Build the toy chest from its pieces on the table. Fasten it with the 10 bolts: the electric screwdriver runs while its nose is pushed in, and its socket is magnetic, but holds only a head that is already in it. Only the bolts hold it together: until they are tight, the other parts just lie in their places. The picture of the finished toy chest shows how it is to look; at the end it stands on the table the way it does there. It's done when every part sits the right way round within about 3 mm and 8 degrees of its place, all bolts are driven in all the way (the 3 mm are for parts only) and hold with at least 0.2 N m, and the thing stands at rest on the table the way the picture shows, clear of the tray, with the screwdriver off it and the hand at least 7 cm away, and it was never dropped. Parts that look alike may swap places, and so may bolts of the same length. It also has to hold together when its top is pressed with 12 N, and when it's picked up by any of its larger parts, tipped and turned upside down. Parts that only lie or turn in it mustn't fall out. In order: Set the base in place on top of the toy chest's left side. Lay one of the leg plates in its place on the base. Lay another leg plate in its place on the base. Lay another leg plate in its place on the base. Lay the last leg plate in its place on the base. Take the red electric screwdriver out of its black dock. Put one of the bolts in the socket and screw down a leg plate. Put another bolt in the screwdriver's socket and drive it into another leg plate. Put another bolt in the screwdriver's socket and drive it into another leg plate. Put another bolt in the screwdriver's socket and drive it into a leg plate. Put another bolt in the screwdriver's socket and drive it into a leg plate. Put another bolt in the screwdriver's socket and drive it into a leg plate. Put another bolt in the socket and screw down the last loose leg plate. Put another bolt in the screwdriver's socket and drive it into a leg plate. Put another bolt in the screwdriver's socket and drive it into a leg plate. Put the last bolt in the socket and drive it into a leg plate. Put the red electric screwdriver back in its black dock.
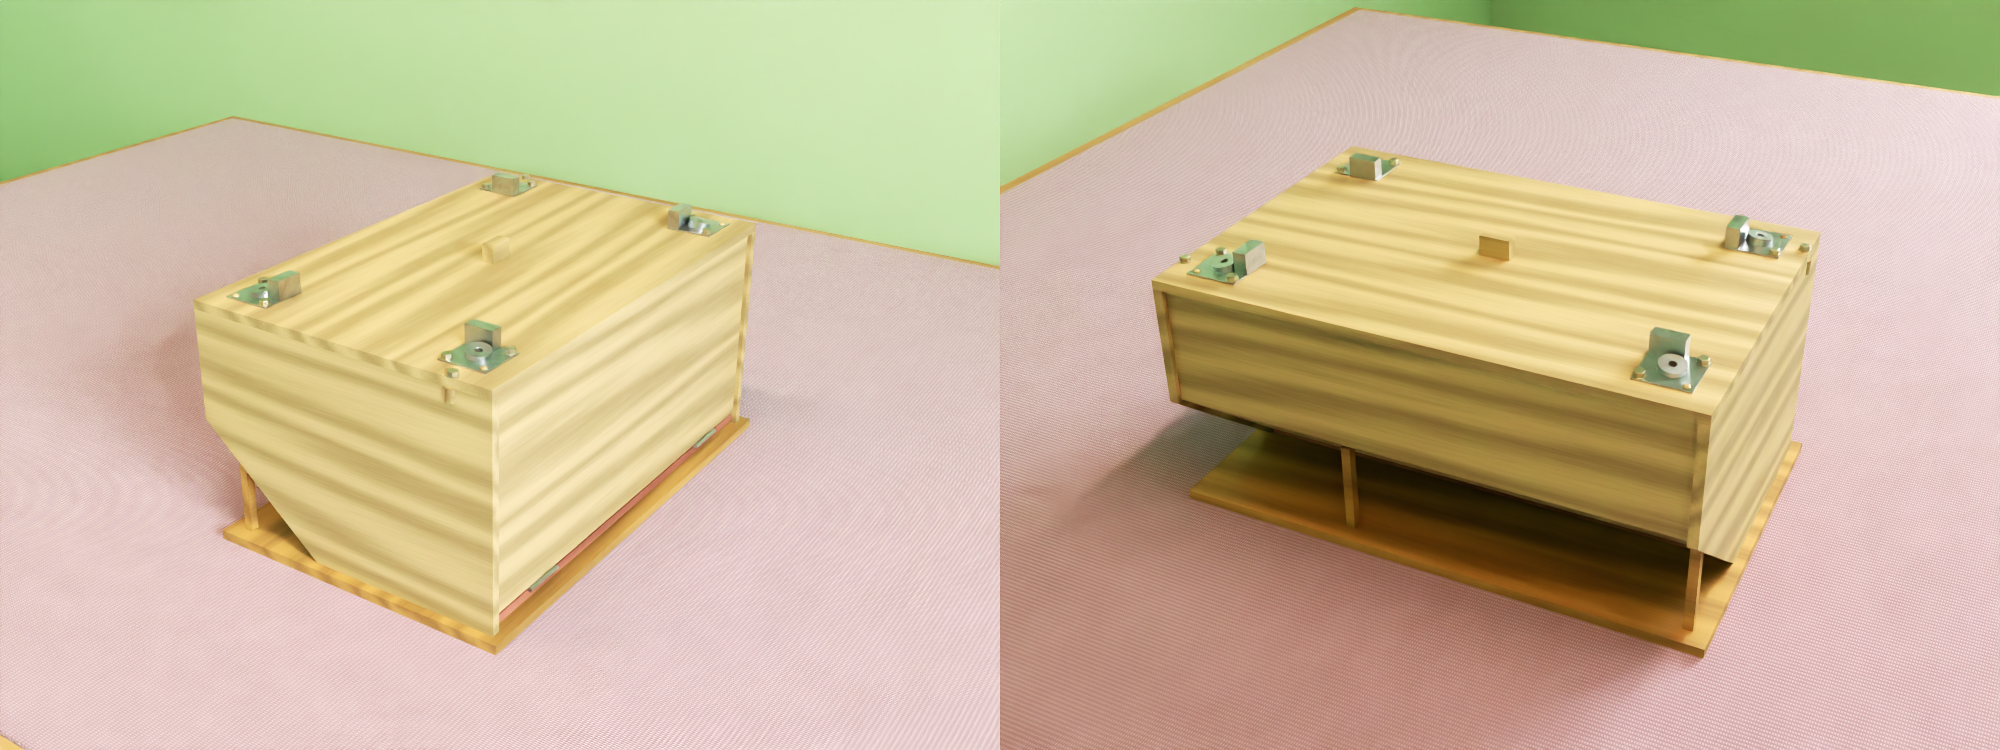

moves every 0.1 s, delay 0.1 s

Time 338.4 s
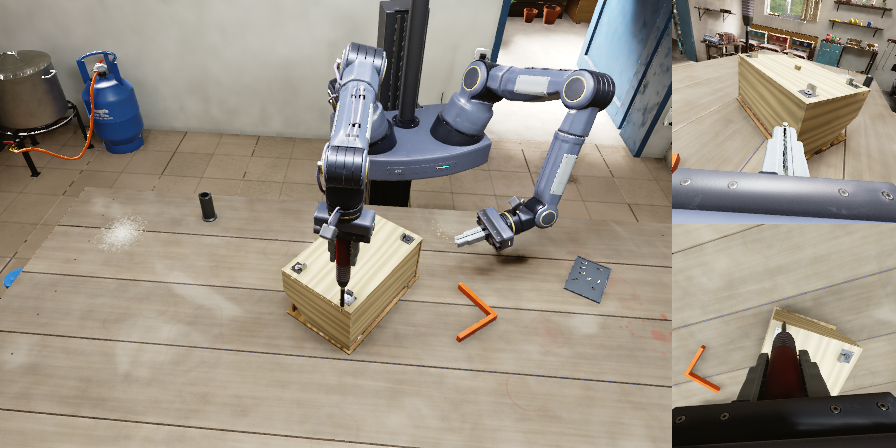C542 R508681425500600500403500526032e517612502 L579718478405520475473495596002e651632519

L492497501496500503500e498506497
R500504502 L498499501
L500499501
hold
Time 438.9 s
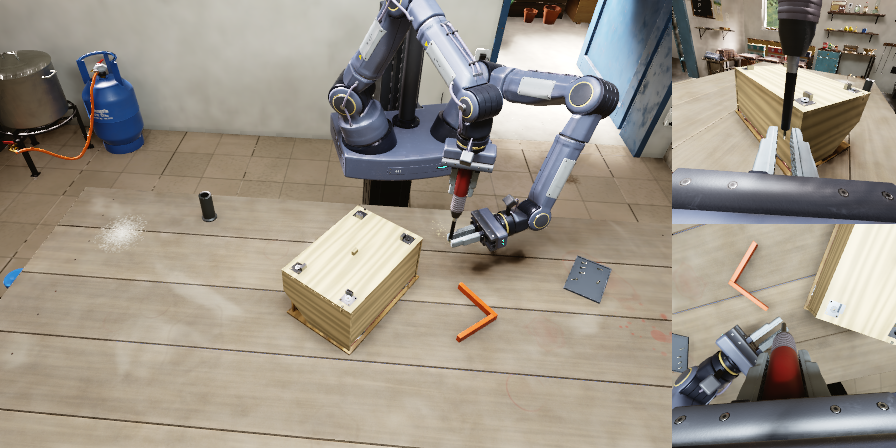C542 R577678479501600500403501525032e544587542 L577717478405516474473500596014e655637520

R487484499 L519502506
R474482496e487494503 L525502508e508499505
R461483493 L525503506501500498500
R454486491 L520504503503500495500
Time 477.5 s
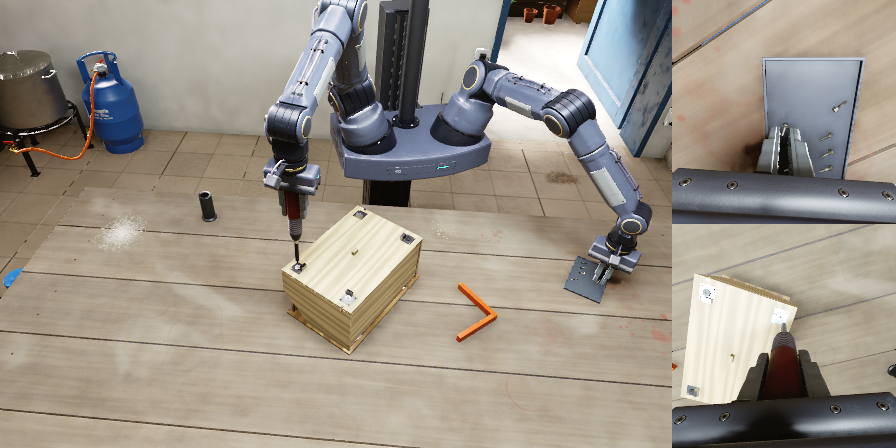C542 R481679458500600501403500526032e506590525 L687755479500600501422499563007e641643511

R501502501
R500501501
L499497501
L499491501
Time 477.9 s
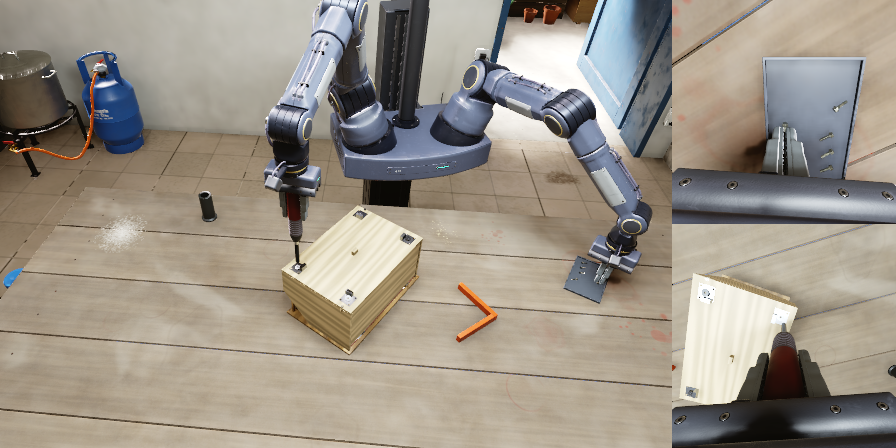C542 R481680458500600501403499526032e507590525 L687755479500600500422499563002e641643511

R500501501 L494483500499501502500
L486477500498502504500
R500502501 L473477500497505509500
L458482501496507515500
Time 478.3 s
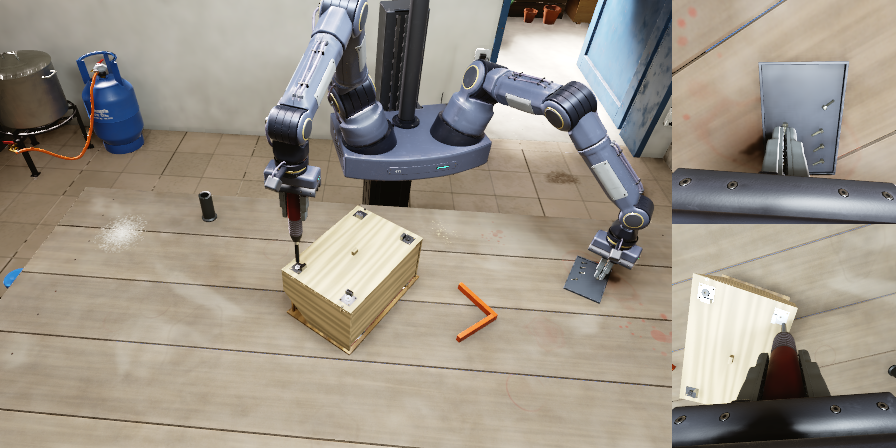C542 R481680458500600501403499526032e507591525 L685750479497600499423498564002e640637512

L448485500494508518500e505479510
L444485500493508519500
L443484500492508519500
R500502501 L443485500491508520500
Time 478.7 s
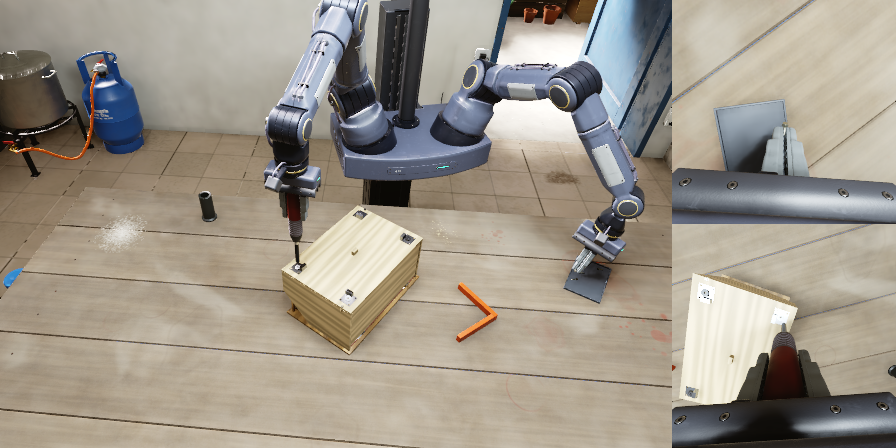C542 R481680458500600501403499526032e507591525 L665743478474596493433487573002e641627517

L443485500491509520500
L444484500491508519500
R500502501 L445484500490507519500e509496506
L444483501489507519500
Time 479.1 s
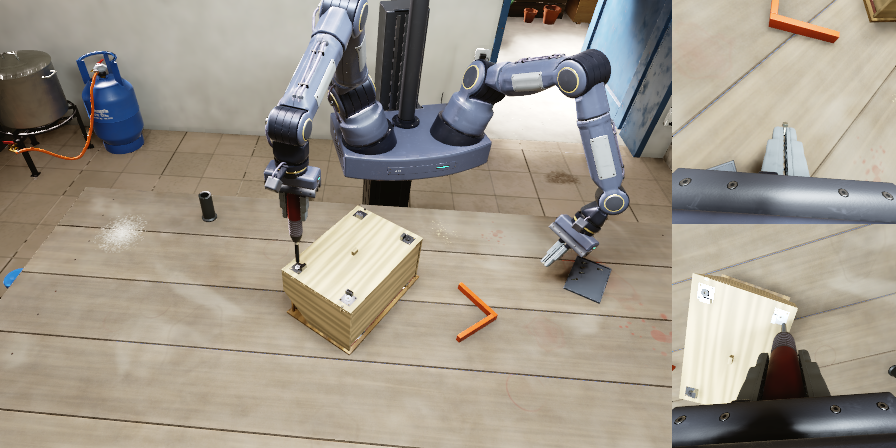C542 R481680458500600501403499526032e507591525 L641737478448584486446480582002e646622521

R500503502 L445484501489507519500
L446484501489506518500
L444483502488505518500
R500502501 L445482502487505518500
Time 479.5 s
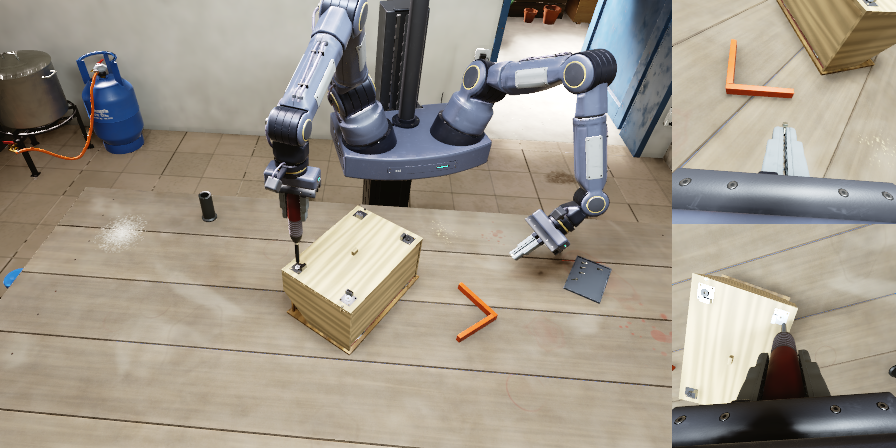C542 R481680458500600501403500526032e506590525 L618730478426564480460481590002e650622523

L447482502487505518500
L447483502487504518500
R500503501 L449483502488503517500e504521493
L452483501488502516500
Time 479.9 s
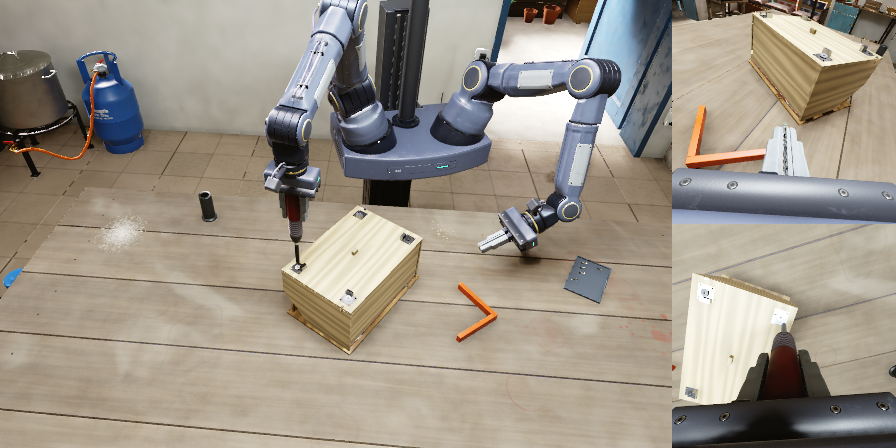C542 R481680458500600501403500526032e506590525 L595723478411539476470490595002e654628523

L462487501490502513500
L473491501493501509500
L486495501496500505500
L495497501
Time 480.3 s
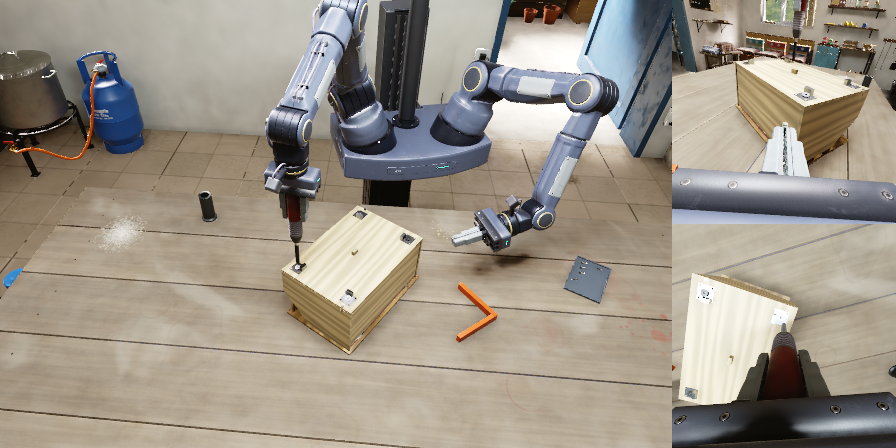C542 R481681458500600501403499526032e507591525 L578718478405518475474499597002e655636520

R500503502
hold
R500502501 L500500501
R500502501
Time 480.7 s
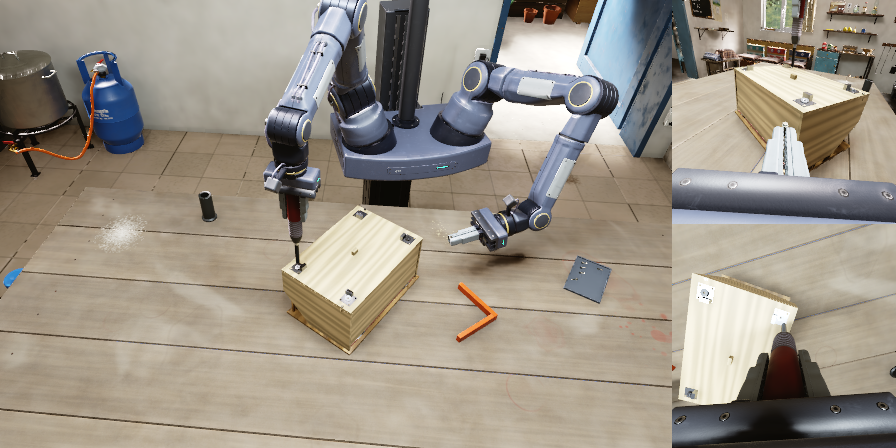C542 R481681458500600500403500526032e506591525 L577717478405516474474500597002e655637520

R500503501
hold
hold
hold
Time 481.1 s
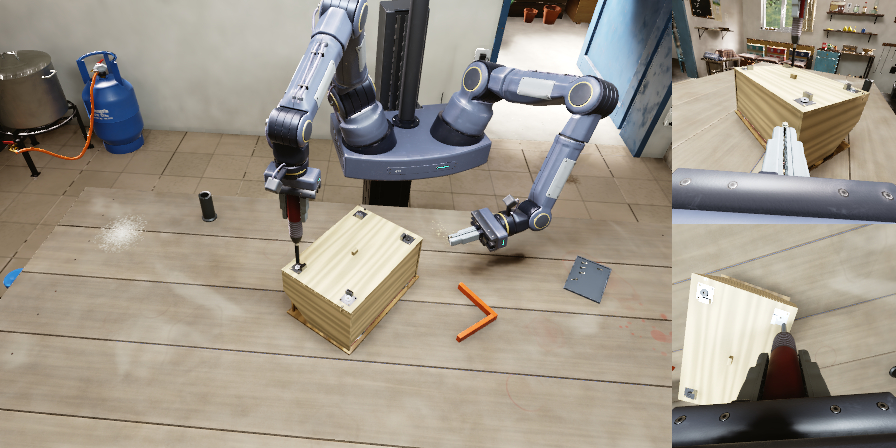C542 R481681458500600501403500526032e507591525 L577717478405516474474500597002e655637520

R500503501
hold
hold
R500503501
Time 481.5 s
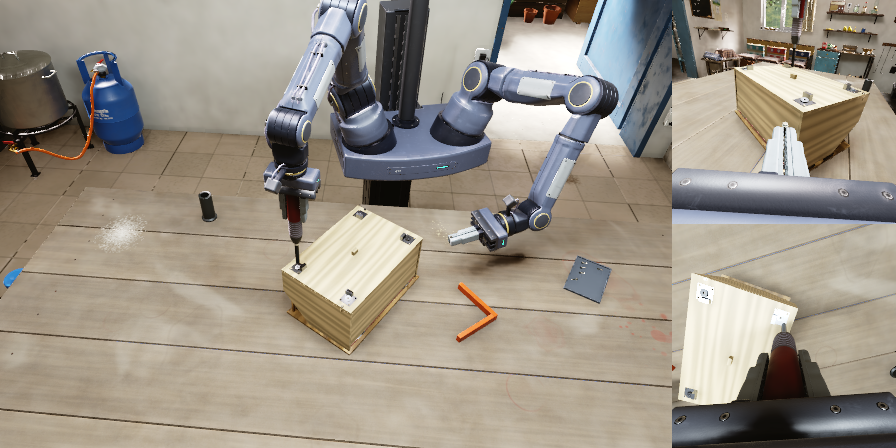C542 R481681458500600501403500526032e506591524 L577717478405516474474500597002e655637520

hold
hold
hold
R500503501
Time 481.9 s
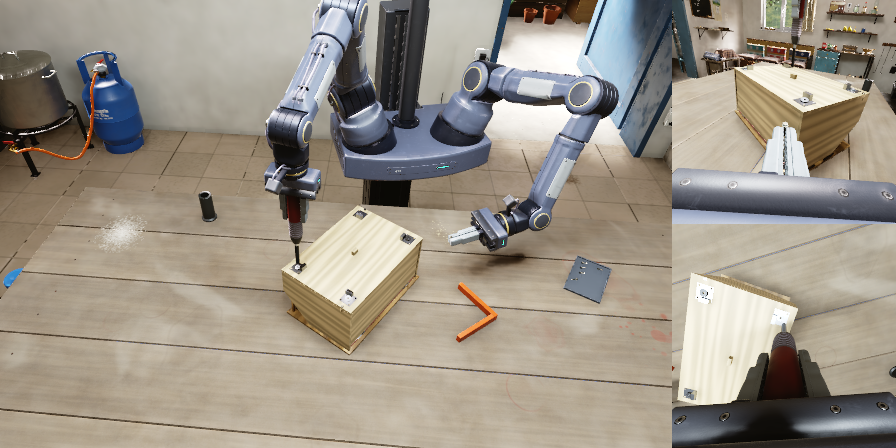C542 R481681458500600501403500526032e507591524 L577717478405516474474500597002e655637520

hold
hold
R500503501
hold
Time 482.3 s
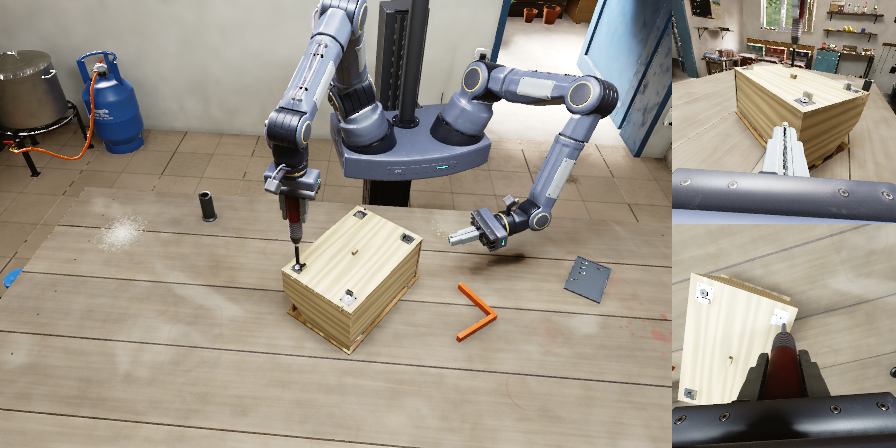C542 R481682458500600501403500526032e506591524 L577717478405516474474500597002e655637520

hold
hold
R500503501
hold
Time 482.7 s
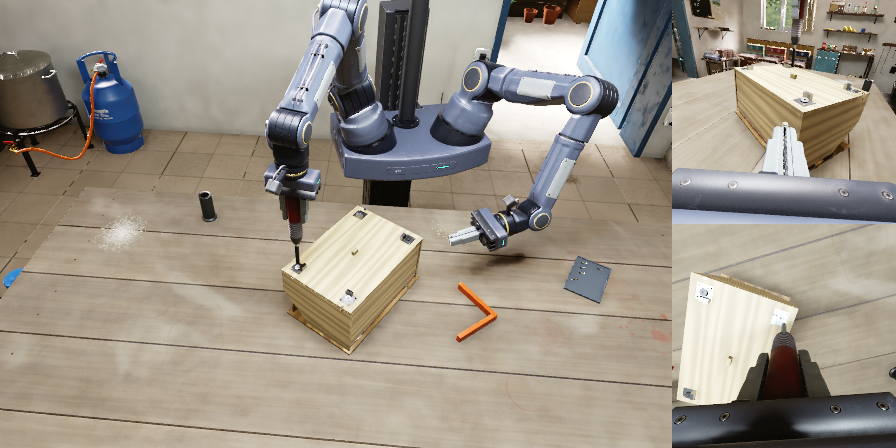C542 R481682458500600501403500525032e507591524 L577717478405516474474500597002e655637520

R500503501500500500500
hold
hold
hold
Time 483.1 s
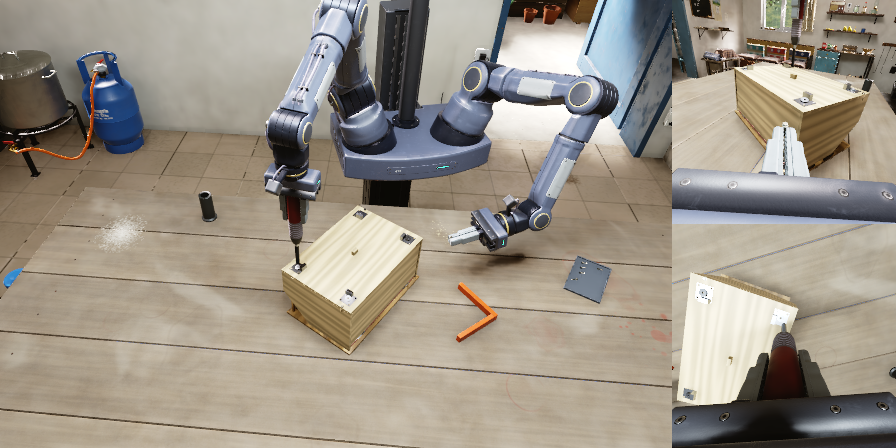C542 R481682458500600501403499525032e507591524 L577717478405516474474500597002e655637520

hold
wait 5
R500501502
R500496502
R502489502
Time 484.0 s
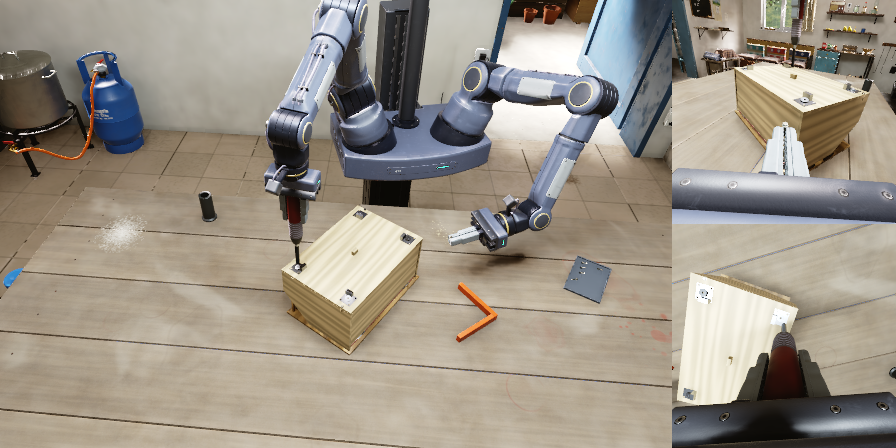C542 R481682458500600501403499525032e507591524 L577717478405516474474500597002e655637520

R507482503
R517476505
R532478508e512489514
R543483510
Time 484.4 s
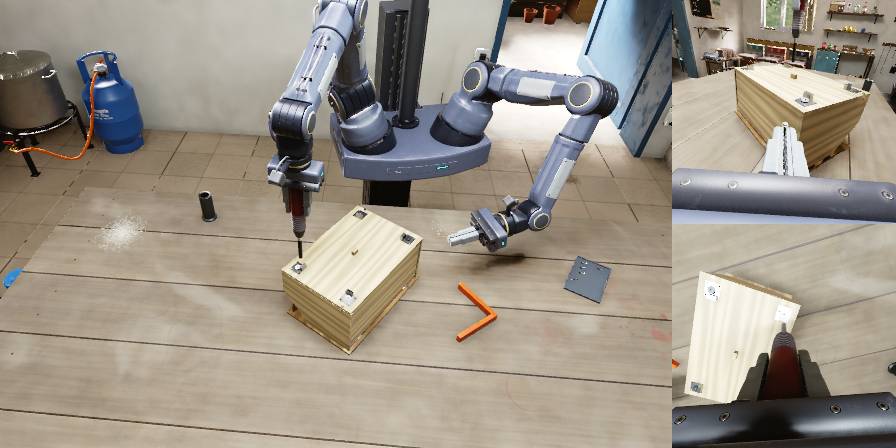C542 R484676459500600501403500525032e507589528 L577717478405516474474500597002e655637520

R550486511
R549487512 L500500501
R549487512
R549488511
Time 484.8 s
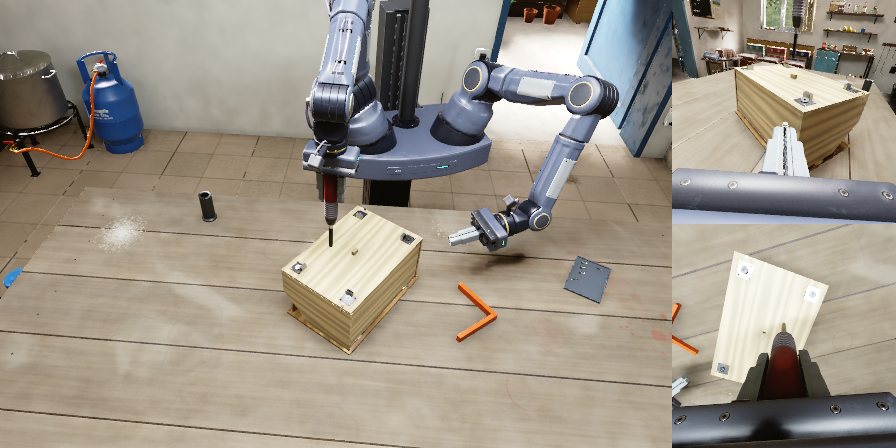C542 R503670463500600501403499525032e513584536 L577717478405516474474500597002e655637520

R551489511
R551491512
R551493512e519499507
R550494511
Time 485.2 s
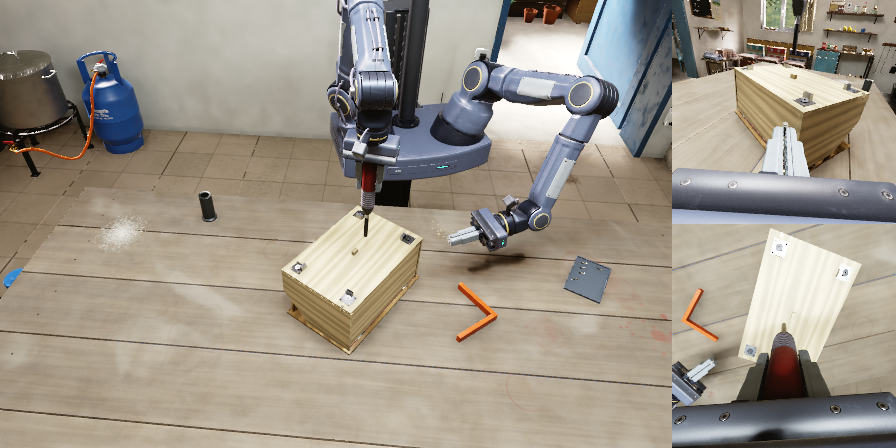C542 R524666467500600501403500526032e518582541 L577717478405516474474500597002e655637519

R552496512
R550497512
R551498512
R551499511
